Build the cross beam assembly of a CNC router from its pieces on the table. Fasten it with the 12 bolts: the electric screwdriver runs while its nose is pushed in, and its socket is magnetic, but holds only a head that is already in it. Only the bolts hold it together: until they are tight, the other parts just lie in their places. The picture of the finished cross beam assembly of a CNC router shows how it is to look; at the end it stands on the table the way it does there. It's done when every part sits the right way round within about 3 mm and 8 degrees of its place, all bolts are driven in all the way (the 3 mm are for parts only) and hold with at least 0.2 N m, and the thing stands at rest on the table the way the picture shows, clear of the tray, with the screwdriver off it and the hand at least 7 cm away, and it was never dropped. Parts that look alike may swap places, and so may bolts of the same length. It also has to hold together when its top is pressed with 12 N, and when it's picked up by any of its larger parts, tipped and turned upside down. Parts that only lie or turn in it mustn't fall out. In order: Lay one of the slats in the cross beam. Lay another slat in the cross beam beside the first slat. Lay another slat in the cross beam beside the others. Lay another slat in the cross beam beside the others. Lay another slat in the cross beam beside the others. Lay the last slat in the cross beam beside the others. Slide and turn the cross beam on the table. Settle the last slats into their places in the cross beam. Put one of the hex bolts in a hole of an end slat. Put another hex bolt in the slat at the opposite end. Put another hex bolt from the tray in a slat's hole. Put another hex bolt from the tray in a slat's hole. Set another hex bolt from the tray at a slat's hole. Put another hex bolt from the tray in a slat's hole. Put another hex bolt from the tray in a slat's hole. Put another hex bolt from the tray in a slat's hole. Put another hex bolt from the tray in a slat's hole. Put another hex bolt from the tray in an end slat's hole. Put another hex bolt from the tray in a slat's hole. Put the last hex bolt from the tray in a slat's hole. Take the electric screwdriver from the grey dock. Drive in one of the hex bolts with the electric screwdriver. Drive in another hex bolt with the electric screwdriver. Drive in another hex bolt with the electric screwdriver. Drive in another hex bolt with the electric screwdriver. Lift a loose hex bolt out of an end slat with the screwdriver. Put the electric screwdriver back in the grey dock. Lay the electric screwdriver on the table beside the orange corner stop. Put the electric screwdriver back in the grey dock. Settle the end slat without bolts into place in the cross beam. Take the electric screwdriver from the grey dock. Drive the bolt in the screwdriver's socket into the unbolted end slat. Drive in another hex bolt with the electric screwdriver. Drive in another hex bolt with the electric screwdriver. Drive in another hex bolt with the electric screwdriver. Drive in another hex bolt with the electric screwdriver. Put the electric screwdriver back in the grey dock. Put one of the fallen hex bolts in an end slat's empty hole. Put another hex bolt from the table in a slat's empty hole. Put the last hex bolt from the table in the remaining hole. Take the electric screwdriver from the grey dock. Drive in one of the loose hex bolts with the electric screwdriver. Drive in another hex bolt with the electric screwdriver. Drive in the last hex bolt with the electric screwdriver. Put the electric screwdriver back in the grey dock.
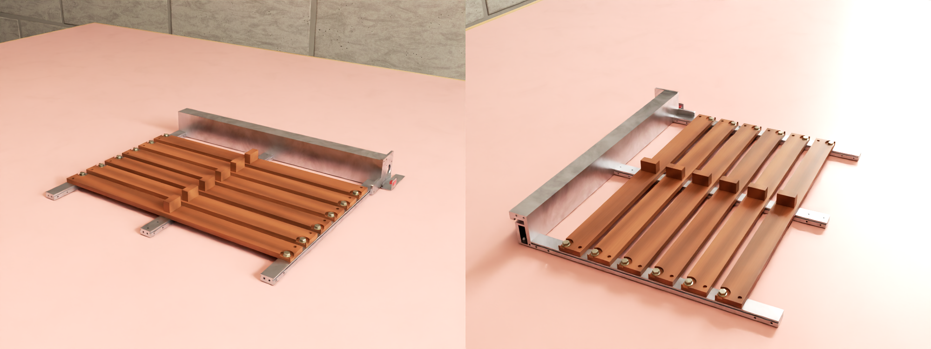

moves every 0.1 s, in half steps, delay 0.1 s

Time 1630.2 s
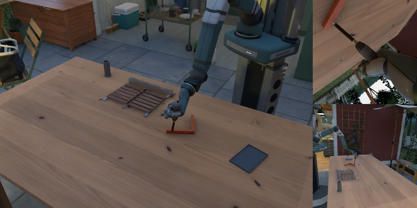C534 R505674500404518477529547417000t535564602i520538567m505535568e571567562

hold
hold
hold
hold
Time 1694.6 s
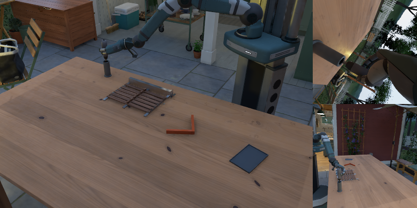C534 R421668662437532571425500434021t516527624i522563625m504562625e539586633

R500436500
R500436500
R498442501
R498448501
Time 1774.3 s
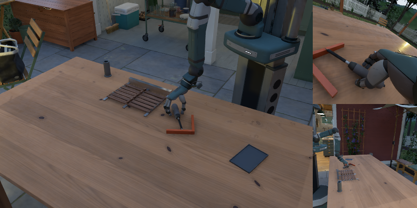C534 R524711552505595469401500484048t515516624i521578625m504578626e553574578

Rt500506500i500495500m500495500
hold
Ri500495500m500494500
Rt500504500i500495500m500494500
Rt500504500i500496500m500494500
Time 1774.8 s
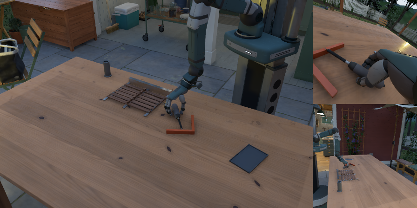C534 R524711552505595469401500484036t515521624i521573625m504572626e553574578

Ri500496500m500494500
Rt500504500i500496500m500494500
Rt500504500i500496500m500494500
Rt500504500i500496500m500494500
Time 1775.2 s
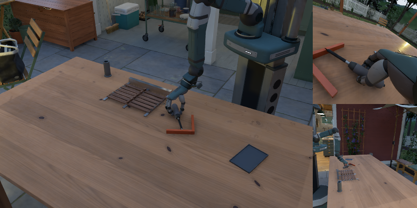C534 R524711552505595469401500484026t515525624i521568625m504565626e553574578

Rt500501500i500499500m500498499
Rt501511497i500494498m500496497
Rt502522493i500488496m500493496
Rt503528490i499484495m500490496
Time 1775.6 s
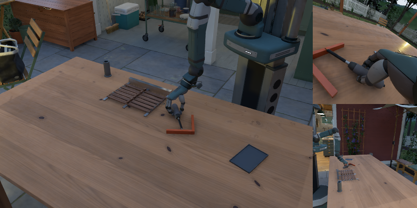C534 R524711552505595469401500484023t515526624i521565625m504564625e553574578

Rt502526491
Rt502526491i499484495m500490496
hold
Rm501490496
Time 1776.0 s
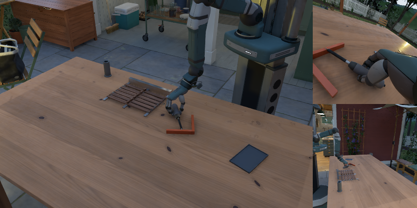C534 R524711552505595469401500484021t515528624i520565625m503563625e553574578

hold
hold
hold
R498496501
R498492501
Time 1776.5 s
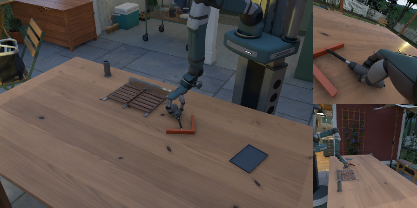C534 R524711552505595469401500484021t515528624i521565625m504563625e553574578

R501486502
R501480502
R500474500
R499464498501498502500
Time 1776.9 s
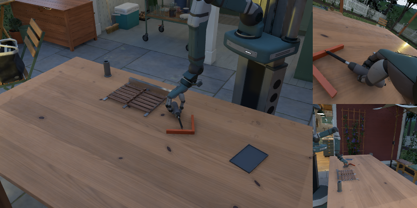C534 R524708552505595470401500484021t515528624i521565625m504563625e554571579

R498448496503494505500
R501430497505490509500
R502418499506486511500
R502412499509484513500
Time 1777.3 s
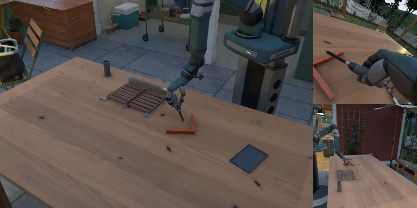C534 R523695552502596472402496479021t515528624i521565625m504563625e558561582

R501408497510482515500
R499408498510482515500
R493412504511482517500t504526491
R481418510513482520500
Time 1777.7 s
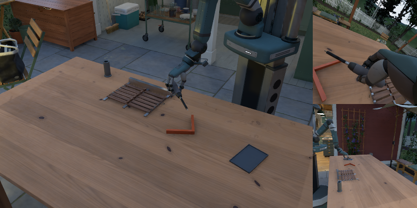C534 R523676552494598479407487465021t515528624i521565625m504563625e570546588

R467424520516484521500m500491497
R455436531518486520500
R444450539520488524500
R441462546520490525500
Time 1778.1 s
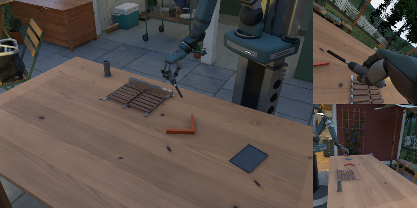C534 R514661558480597490415478453021t516527624i521565625m504562625e579536596

R441472550523490526500
R441476555525490525500
R443478558525492525500
R445478562527492524500
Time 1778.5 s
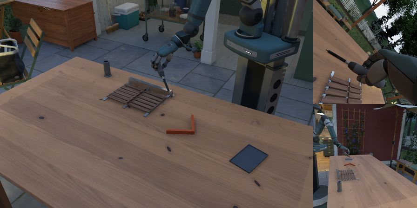C534 R501655569462592505424472442021t516527624i521565625m504562625e578535601

R447480562528492523500t502527491
R450482563528494523500
R451482569530496522500
R452480571530496522500t502527490
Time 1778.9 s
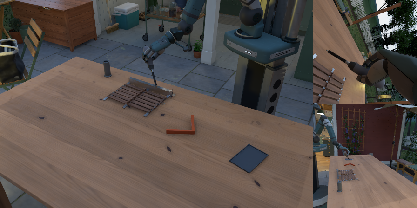C534 R489650583446581521432472432021t516528624i521565625m504562625e576536606

R452480571529498521500
R452484571530500518500t501526490
R448488569529500516500
R449492566529500516500
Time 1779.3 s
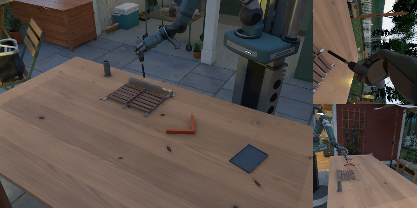C534 R477646599435566537437479425021t516528624i521565625m504562625e572537610

R447492565528500514500
R444496564527502513500
R441500564526502511500
R438502563525502512500
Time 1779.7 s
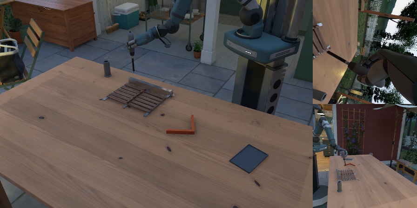C534 R465645613429550549438489422021t515528624i521565625m504562625e565542614

R437504561524504510500i500483494
R438504563522504506500
R440504562519504506500
R441506564517506507500
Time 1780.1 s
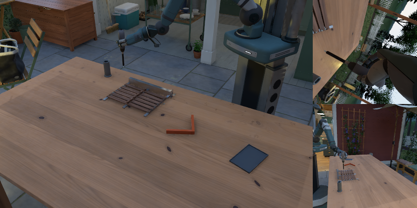C534 R451645627427536559437499423020t515528624i522565625m504562625e557549619

R444508564514506504500
R446508563508508502500
R447506565503508501500
R450506568500510500500
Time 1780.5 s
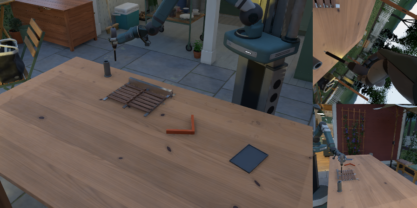C534 R437647643430528566432504427020t515528624i522565625m504562625e549560625

R451506569498510501500
R455506565498510501500
R462504557500508500500
R472502545500506500500
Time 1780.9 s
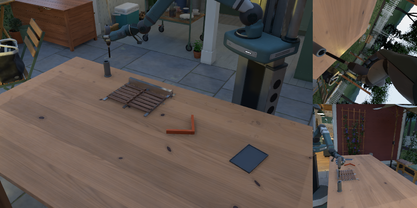C534 R428648657435528570428504431020t515528624i522565625m504562625e546566630

R478500535498504501500
R486500524498504501500
hold
R500498500500500500500
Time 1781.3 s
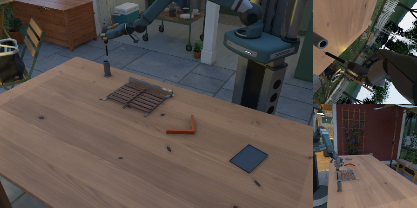C534 R424649664437528572425503434020t515528624i522565625m504562625e544571633

hold
hold
hold
Rt502525491
hold
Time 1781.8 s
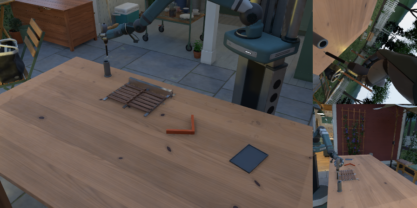C534 R424649664437528572425503434020t515528624i522565625m504562625e544572633

hold
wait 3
Rt503525491
Ri498483494
hold
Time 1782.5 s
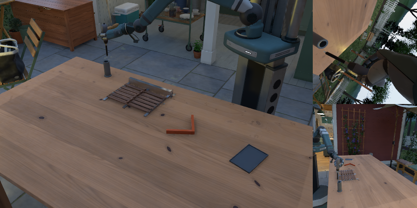C534 R424649664437528572425503434020t515528624i522565625m504562625e544572633

hold
hold
hold
Rt501525491
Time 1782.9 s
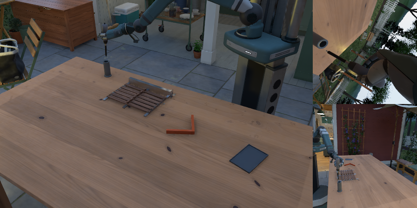C534 R424649664437528572425503434020t516528624i520565625m504562625e544572633

hold
hold
hold
hold
hold
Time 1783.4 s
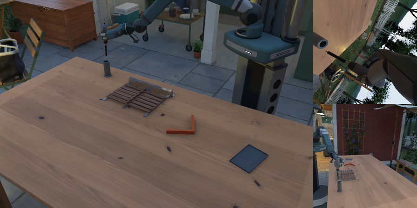C534 R424649664437528572425503434020t516528624i520565625m504562625e544572633

hold
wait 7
Rt501525491
hold
hold
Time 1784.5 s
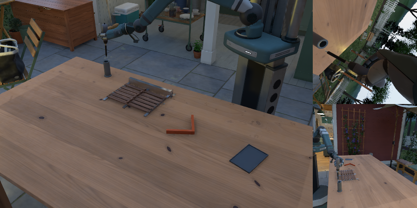C534 R424649664437528572425503434020t515528624i520565625m504562625e544572633

hold
hold
Rt501525491
hold
hold
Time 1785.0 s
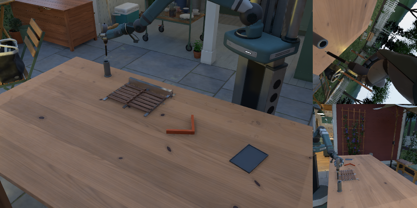C534 R424649664437528572425503434020t515528624i520565625m504562625e544572633

hold
hold
hold
R497500499
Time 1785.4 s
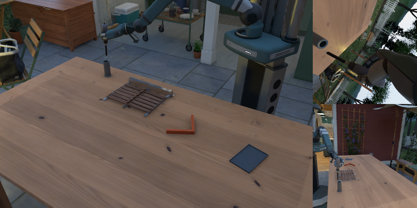C534 R424649664437528572425503434020t515528624i520565625m504562625e544572633

R489502492494500497500
R482508487488500495500
R485512492489502497500
R492514498
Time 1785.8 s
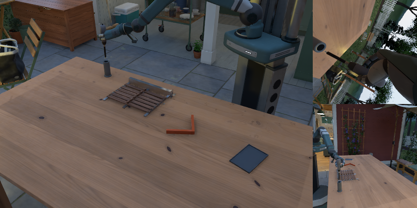C534 R421650662438534571425502434020t515528624i520565625m504562625e543573633

R497508499497500499500
hold
hold
hold
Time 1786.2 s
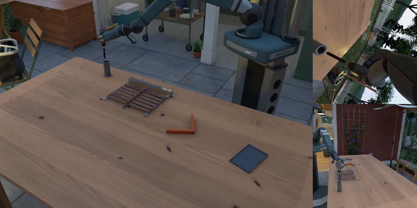C534 R421652662439535571425501434020t515528624i520565625m504562625e542575633

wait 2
R502504499
R502508499
R501510497
R499512498
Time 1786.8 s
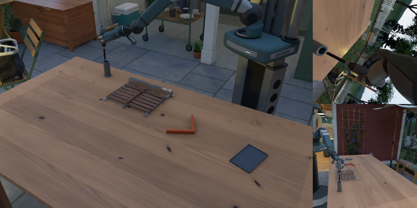C534 R421653662439535571425501434020t515528624i520565625m504562625e542576633

R500512500
R500510500
R502508499
R502510499
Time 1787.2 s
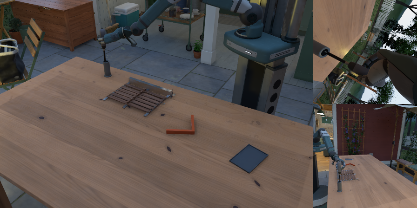C534 R420656662439535570425501434020t515528624i520565625m504562625e541578633

R502510499
R500508500
R500504500t501525491
hold
